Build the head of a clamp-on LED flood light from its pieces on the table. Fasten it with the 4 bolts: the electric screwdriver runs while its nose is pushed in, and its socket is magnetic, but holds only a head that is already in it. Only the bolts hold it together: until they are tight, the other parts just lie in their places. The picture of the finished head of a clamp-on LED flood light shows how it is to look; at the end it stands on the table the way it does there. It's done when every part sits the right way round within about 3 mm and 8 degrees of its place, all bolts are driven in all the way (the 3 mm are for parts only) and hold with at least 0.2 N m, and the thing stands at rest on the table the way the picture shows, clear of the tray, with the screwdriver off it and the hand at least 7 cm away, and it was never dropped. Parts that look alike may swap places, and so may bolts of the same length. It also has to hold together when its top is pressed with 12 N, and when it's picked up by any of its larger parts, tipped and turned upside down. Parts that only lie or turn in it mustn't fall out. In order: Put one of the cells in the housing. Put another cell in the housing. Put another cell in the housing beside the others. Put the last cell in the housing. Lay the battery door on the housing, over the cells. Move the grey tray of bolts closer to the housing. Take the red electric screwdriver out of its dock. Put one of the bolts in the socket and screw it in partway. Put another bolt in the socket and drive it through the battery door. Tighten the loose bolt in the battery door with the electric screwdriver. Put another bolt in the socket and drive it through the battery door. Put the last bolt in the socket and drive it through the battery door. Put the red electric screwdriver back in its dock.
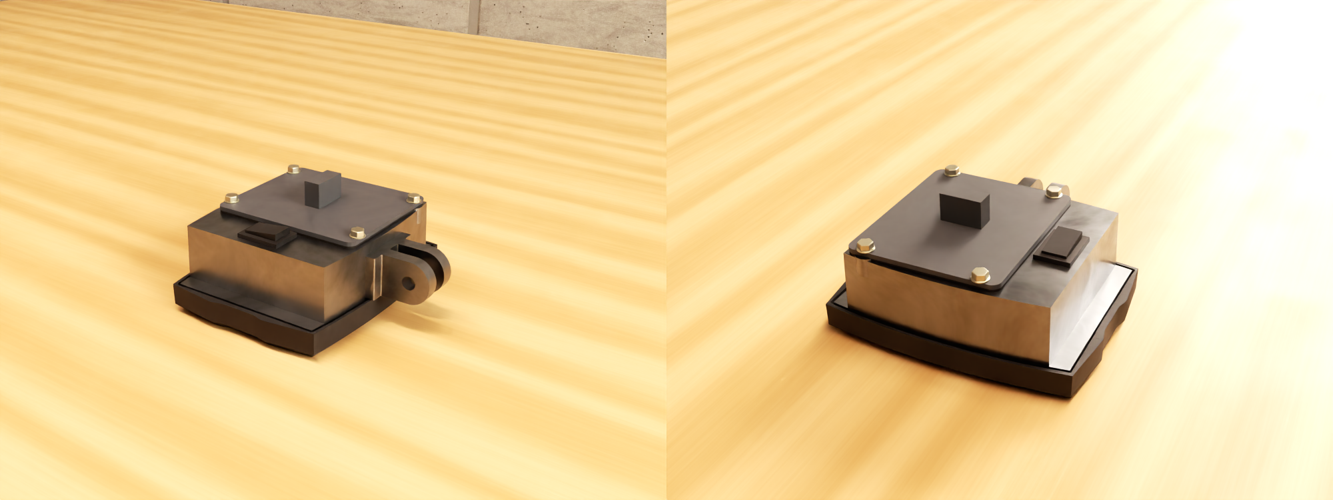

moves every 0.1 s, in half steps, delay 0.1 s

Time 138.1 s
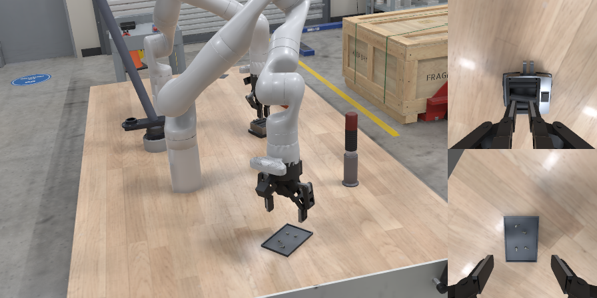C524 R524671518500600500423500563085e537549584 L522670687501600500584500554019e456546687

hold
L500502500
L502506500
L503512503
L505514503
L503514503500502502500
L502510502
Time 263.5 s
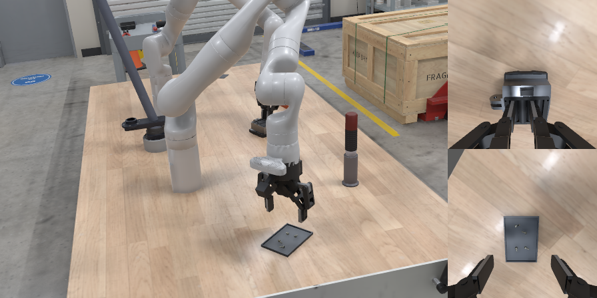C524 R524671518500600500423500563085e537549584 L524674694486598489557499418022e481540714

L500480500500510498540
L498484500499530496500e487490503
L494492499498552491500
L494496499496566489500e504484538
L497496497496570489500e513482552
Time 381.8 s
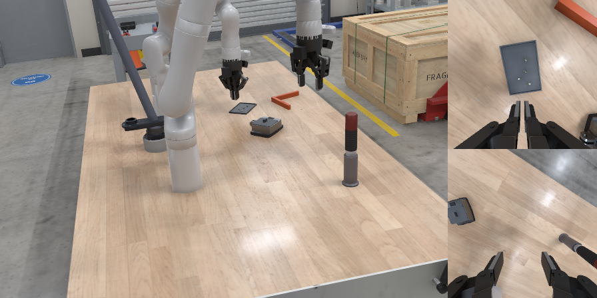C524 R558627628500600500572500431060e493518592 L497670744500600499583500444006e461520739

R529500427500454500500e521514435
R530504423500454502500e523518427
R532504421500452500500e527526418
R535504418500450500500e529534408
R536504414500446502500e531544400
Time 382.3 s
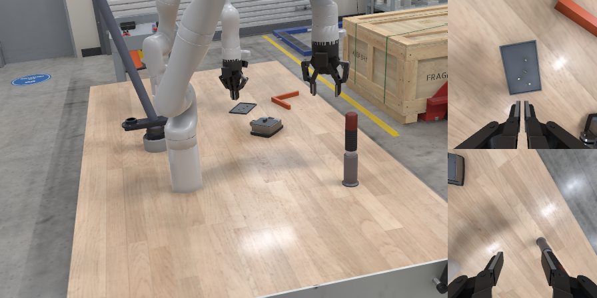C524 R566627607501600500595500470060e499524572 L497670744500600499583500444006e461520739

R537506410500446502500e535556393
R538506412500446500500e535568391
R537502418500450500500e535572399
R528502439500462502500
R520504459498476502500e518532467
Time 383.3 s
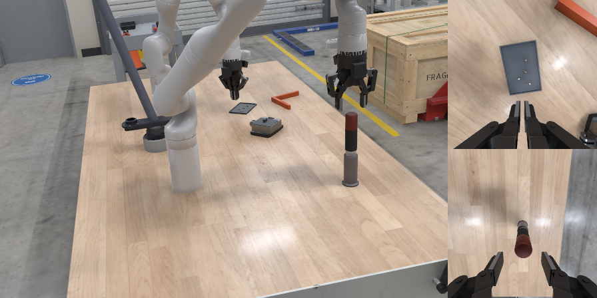C524 R577628583500600500598500521060e508541544 L497670744500600499583500444006e461520739

hold
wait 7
R502502500
R502504500
R502514500
R502524500
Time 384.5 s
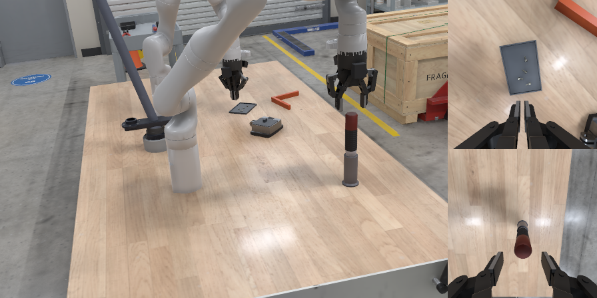C524 R577629583500600500598500521060e509541544 L497670744500600499583500444006e461520739

R502536500
R502544502
R500546502
R500542500
R500530500500500500500
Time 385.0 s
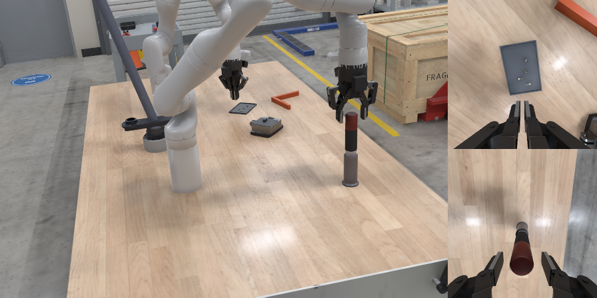C524 R577639584500600500598500521060e512545543 L497670744500600499583500444006e461520739

R500520502
R500510502
hold
hold
R500498500500500500460
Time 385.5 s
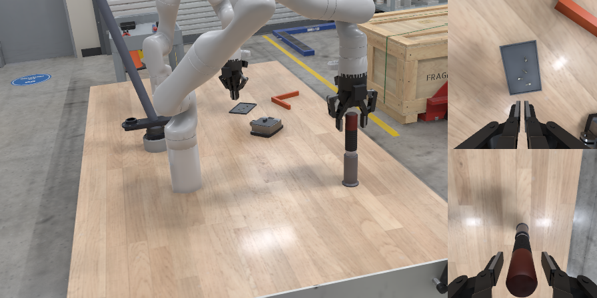C524 R577643584500600500598500521060e513546543 L497670744500600499583500444006e461520739

R500498500500500500460
R500498500500500500460
R500500500500500500460
R500500500500500500490
R500500500500500500490
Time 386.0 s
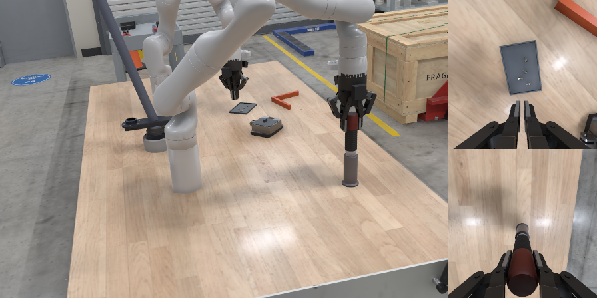C524 R577643584500600500598500521033e513546543 L497670744500600499583500444006e461520739

R500500500500500500490
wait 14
R500498500
R500492502
R500480502
R502460502
R502438498e488484509
R500422498
R500412498
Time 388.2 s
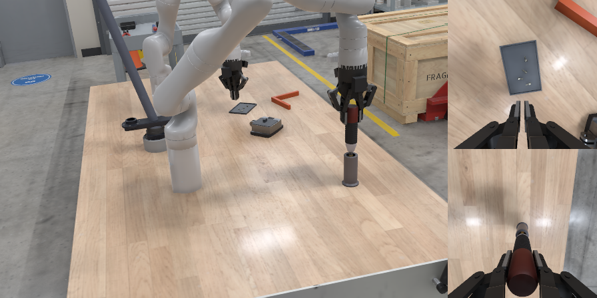C524 R577633584500600500598500521033e510542545 L497670744500600499583500444006e461520739

R500414502
R499420512
R493436531e496482526
R482456553
R473474574
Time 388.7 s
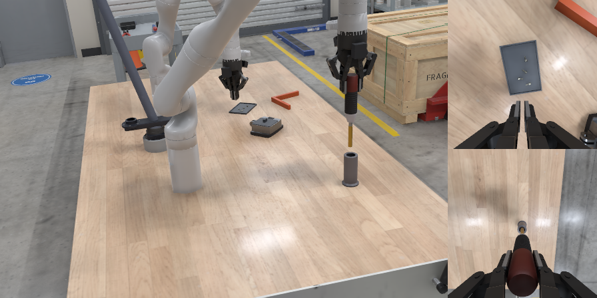C524 R577615587500600501598500521033e507537550 L497670744500600500583500444006e461520739

R467484591
R464494596
R466500597e507486541
R466502597
R464502594
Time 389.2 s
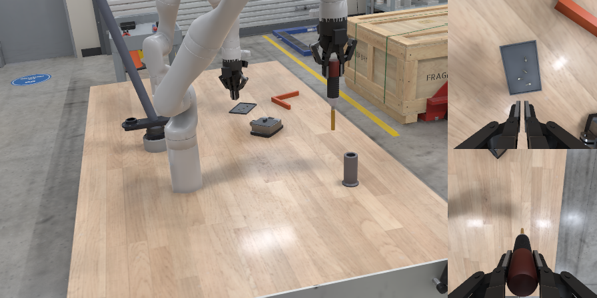C524 R567611612500600500598500521033e508531563 L497670744500600500583500444006e461520739

R462500594
R462500596e512492546
R463500600
R466500603500500500500
R466500603
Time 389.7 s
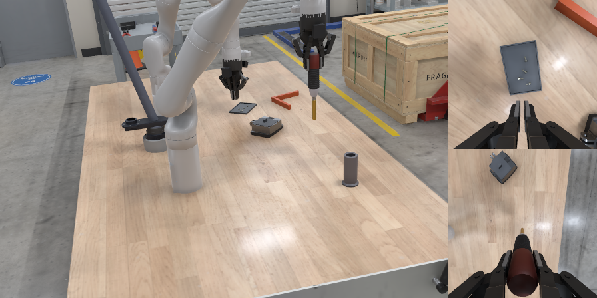C524 R557612639500600500598501521033e512529577 L497670744500600500583500444006e461520739

R463502600e521502560
R459500597
R460500595
R463500598
R468502597e523514571
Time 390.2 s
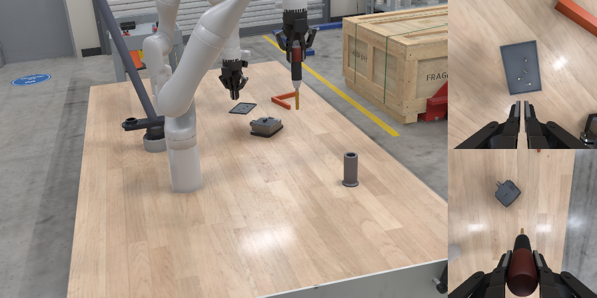C524 R547613665499600499598501521033e517530595 L497670744500600500583500444006e461520739

R468506597
R464508594
R463514590
R468516579
R475518564
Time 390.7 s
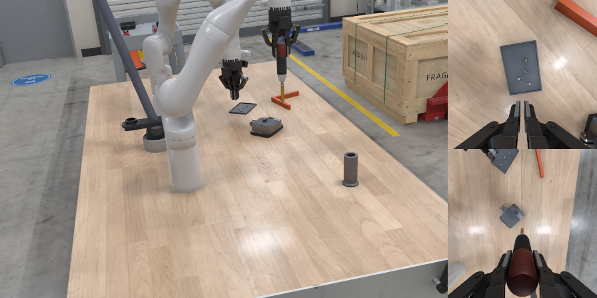C524 R539615688499600499598501521033e520534612 L497670744500600500583500444006e461520739

R484512545e509516535
R490506526
R496500509
hold
R500496500
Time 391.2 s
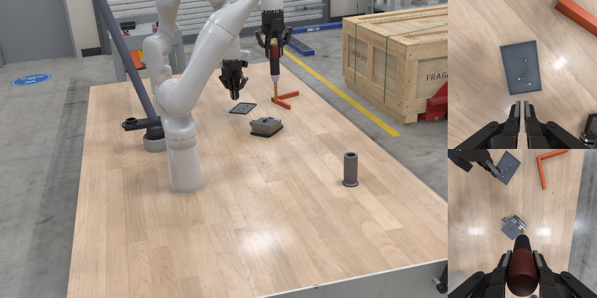C524 R535619699500600500598500521033e522537621 L497670744500600500583500444006e461520739

R500498500
hold
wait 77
L500500500500504500500
L502500502500508500500
L505500505500520500500
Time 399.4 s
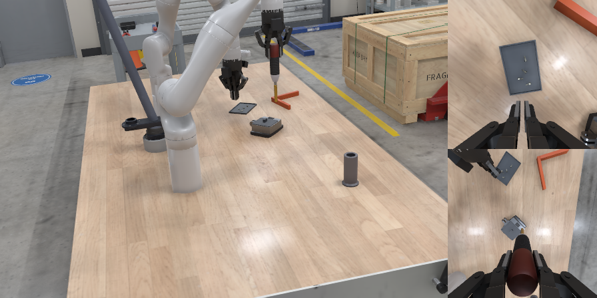C524 R535618699500600500598500521033e522537621 L497670744500600500581500441006e461520739

L508504508500538500500
L510506510500556500500e518502531
L509508514500568500500e521500552
L511506515500572500500e520500566
L509506514500570500500e519502568
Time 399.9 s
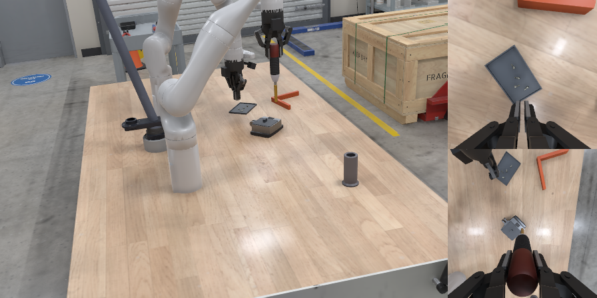C524 R535618699500600500598500521033e522537621 L499672747500600500541500409006e466520749

L511506513500566500500
L511506513498566500500
L511504513498566500500
L511504513500564500500
L511504513500564500500e512506538
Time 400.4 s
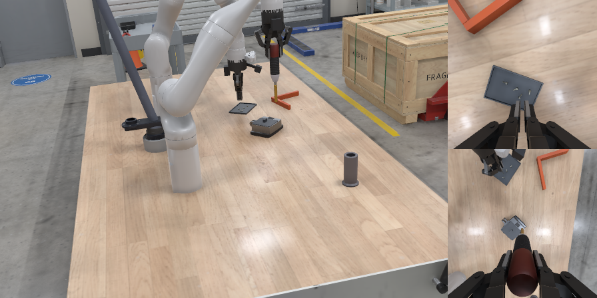C524 R535618699500600500598500521033e522537621 L502673751500600500480500402006e470522760

L511506515500566500500
L509508514500566500500
L509508514500566500500
L511506515498566500500
L511506515500566500500
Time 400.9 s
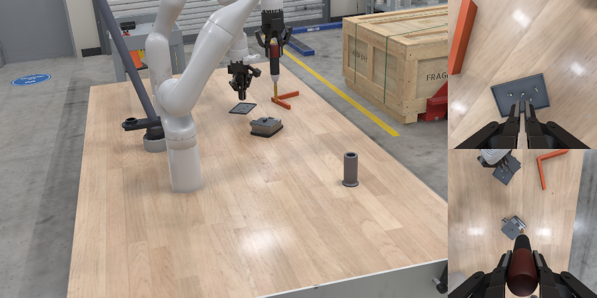C524 R535618699500600500598500521033e522537621 L504674755500600500431500428006e472524768

L511506513500566500500
L509506512500568500500
L507508516500568500500
L509508516500568500500
L513508515500566500500
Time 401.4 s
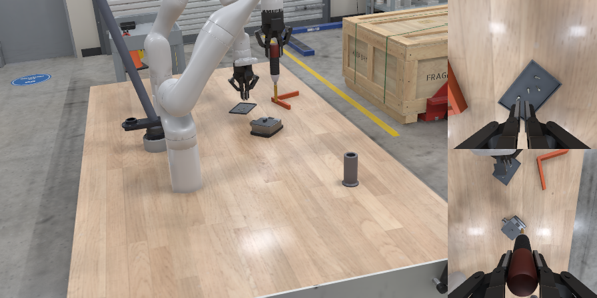C524 R535618699500600500598500521033e522537621 L508676760500600500401500490006e476527780

L513508515500562500500
L511512515500552500500
L509514512500538502500
L506512508500522500500
L505508505500508500500
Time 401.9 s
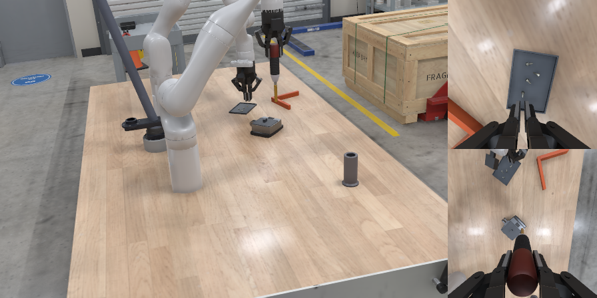C524 R535618699500600500598500521033e522537621 L511679763500600500405500531006e479532788

L502504502500502500500
hold
hold
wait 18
L498502500
L498506498500502500500
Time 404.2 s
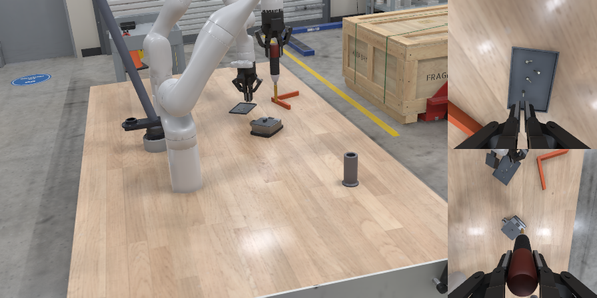C524 R535618699500600500598500521033e522537621 L511680763500600500405500532006e479532788

L499510496500506500500
L499516496500506500500
L498516498500504500500
L498512500
L498506498
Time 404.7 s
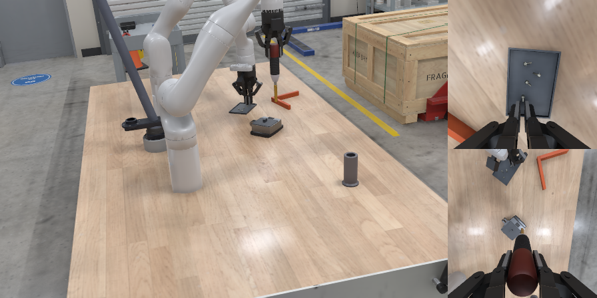C524 R535618699500600500598500521033e522537621 L511683762500600500407500536006e483534787

L497504497
L497500497
L497500497
L498502498
hold
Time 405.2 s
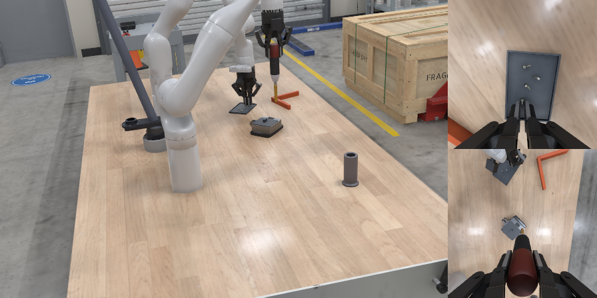C524 R535618699500600500598500521033e522537621 L510684762500600500407500536006e483534786

L500504500
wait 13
L500502500500500500495
L498504498
hold
hold
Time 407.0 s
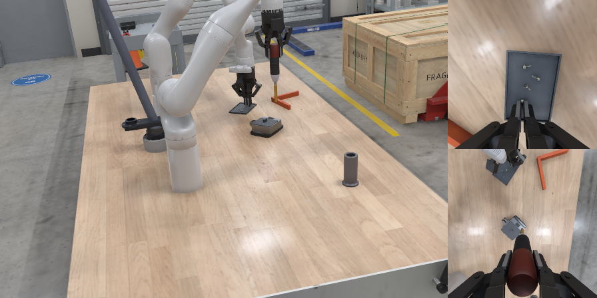C524 R535618699500600500598500521033e522537621 L510684762500600500407500536002e484534785

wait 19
L498500498
L498492498
L501478494498500502500
L509464486493502505500
L517456471483504512500
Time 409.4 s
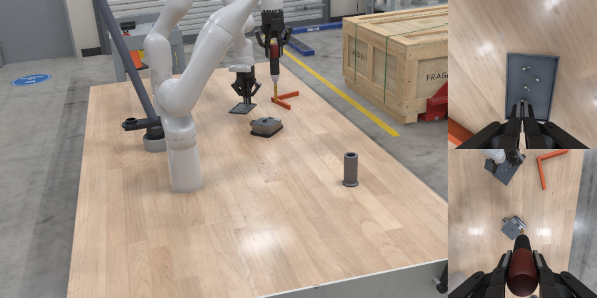C524 R535618699500600500598500521033e522537621 L510681760500600499407500536002e480533788

L522454458475506519500
L526454450468506523500
L525456442461508526500
L529460437453508528500
L531468427445510533500
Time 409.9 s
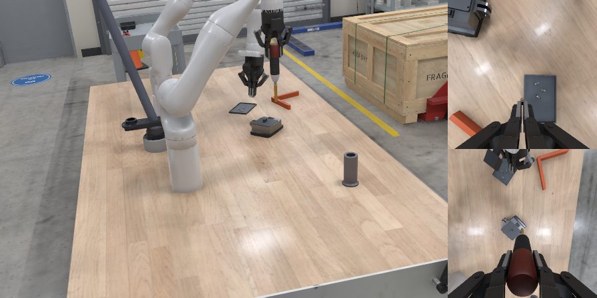C524 R535618699500600500598500521033e522537621 L515670750484596477409495542002e482541804

L535480420439510535500
L534490411436510537500
L534496411435510534500
R500498502 L536502412435508532500
R498498508 L538508416440506529500
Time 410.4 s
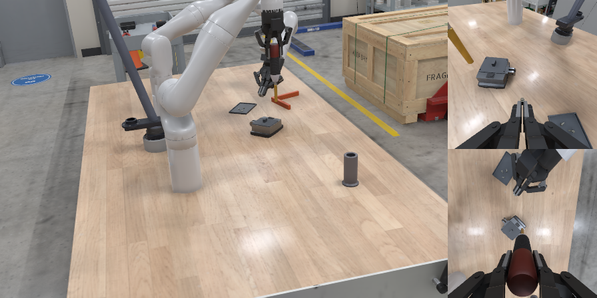C524 R535618699500600500598500521033e522537621 L525664726454558433416495554002e505589820

R494500517 L536518416452504524500
R491500523 L534524422463502516500
R493500523 L528520439479500510500
R496500520500502498500 L519514461491500504500
L510506482
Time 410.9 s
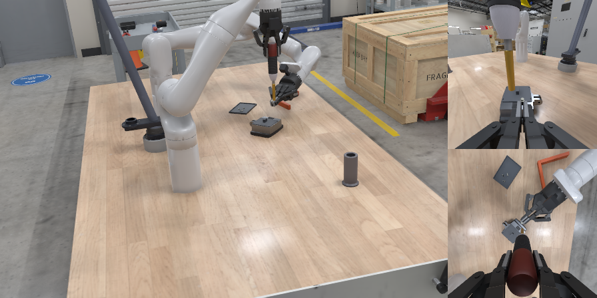C524 R533619703500600500598500521033e522538625 L534668708445526421418500557002e516616810

hold
hold
L500500500
hold
hold
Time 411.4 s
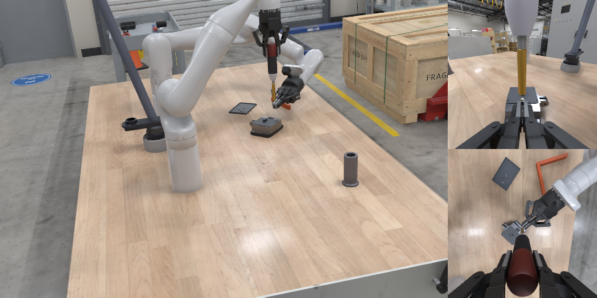C524 R533619704500600500598500520033e521538626 L535669706445525420418501557002e517618808

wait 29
R500500500
R500504498
R500510498
R500514498
R500512500
R500506500
